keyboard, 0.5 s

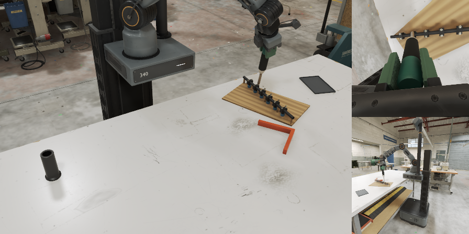R 339 500 1167, 21 88 43, 38 33 -87, 30. Base. Camera 732, 0 57 82, 100 1 0

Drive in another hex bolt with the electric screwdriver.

> d14 r22 w33 k18 j3 x30
